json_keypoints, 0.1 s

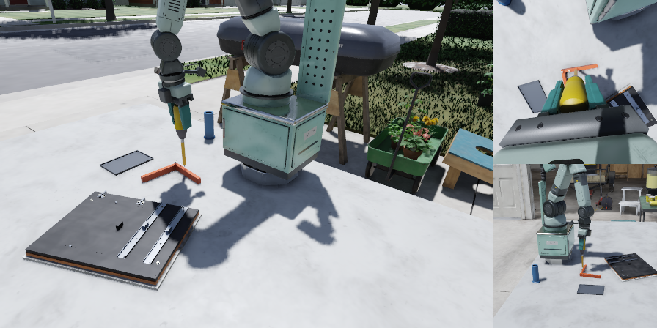R 200 -194 181, -14 2 -99, 10 99 0, 39. Camera 778 489 527, -70 -53 -48, -61 79 3
{"arm": {"points": [216.7, -195.5, 300.3, 197.4, -222.9, 181.3, 203.4, -164.1, 181.5]}}

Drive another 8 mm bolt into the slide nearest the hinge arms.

{"arm": {"points": [224.4, -195.3, 316.3, 205.7, -218.0, 197.4, 210.8, -168.7, 197.5]}}
